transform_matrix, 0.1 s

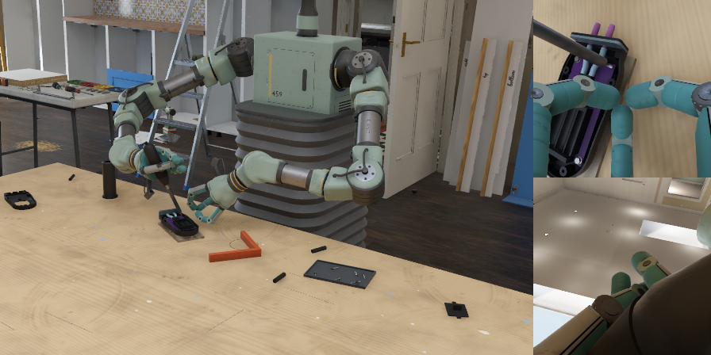R 516 -72 188, 20 97 11, -91 14 39, 24, tips 0 27 135, 11 12 155, -14 7 155. L 426 -81 41, 20 -75 -63, -96 -27 1, 7, tips 0 12 133, 10 -6 132, -10 -6 132. Base. Camera 1780 1125 689, -78 -56 -29, -59 81 3
right matrix: -0.368 -0.909 0.196 0.516 0.176 0.139 0.974 -0.072 -0.913 0.393 0.109 0.188; gripper: 0.024; thumb: 0.000 0.027 0.135; index: 0.011 0.012 0.155; middle: -0.014 0.007 0.155
left matrix: 0.174 -0.964 0.200 0.426 -0.609 -0.265 -0.747 -0.081 0.773 0.008 -0.634 0.041; gripper: 0.007; thumb: 0.000 0.012 0.133; index: 0.010 -0.006 0.132; middle: -0.010 -0.006 0.132
base: 0.000 0.000 0.000

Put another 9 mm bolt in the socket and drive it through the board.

right matrix: -0.369 -0.908 0.196 0.515 0.171 0.141 0.975 -0.072 -0.914 0.393 0.103 0.186; gripper: 0.027; thumb: 0.005 0.035 0.128; index: 0.013 0.009 0.155; middle: -0.014 0.003 0.154
left matrix: 0.174 -0.964 0.201 0.426 -0.609 -0.265 -0.747 -0.081 0.774 0.007 -0.634 0.041; gripper: 0.008; index: 0.010 -0.006 0.133
